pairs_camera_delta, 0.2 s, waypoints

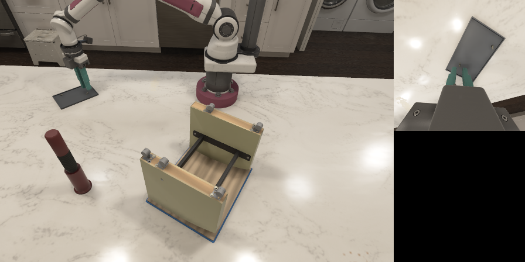R -436 -178 941, -3 69 72, -89 -35 29, 14. Camera 610, 4 -69 -72

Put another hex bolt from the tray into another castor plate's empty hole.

position x=+0 y=+3 z=+4
